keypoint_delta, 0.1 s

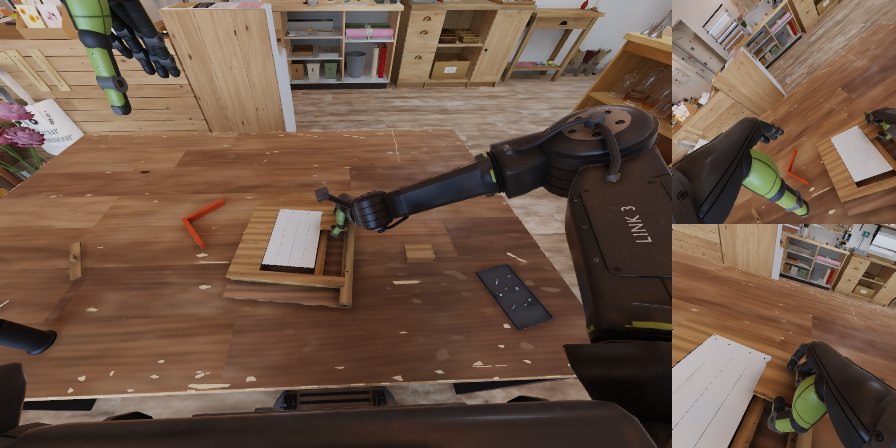R -6 491 415, -39 92 5, 9 -1 100, 28, tips 17 19 107, 16 78 108, 6 45 63, -10 43 56, -21 42 51. L -232 103 312, 0 100 0, 3 0 -100, 96, tips 15 12 123, 21 -106 124, 4 -106 125, -13 -107 122, -28 -104 102. Base. Head -2 50. Camera 539, 0 77 64, 100 0 0

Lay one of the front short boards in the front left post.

R501503500500500514497500485t500506498i501493498m500500500r500500501l500500500 L500500500 E500500
